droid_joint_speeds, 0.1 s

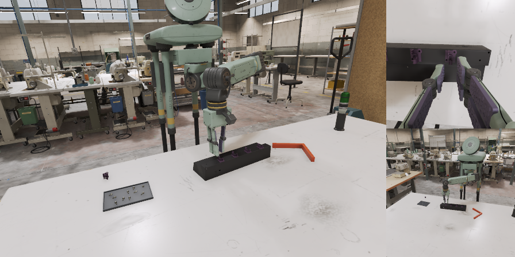R joints -29 106 94 91 74 86 -68, 753 -163 94, 0 0 -100, 12 -99 0, 20. Torso joints 601. Base. Camera 1373 -503 429, -87 35 -34, 39 92 -6

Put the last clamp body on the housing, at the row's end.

[-0.07, 0.06, -0.07, 0.13, -0.06, 0.03, -0.08, 0.83, 0.000, 0.000, 0.000, 0.00]
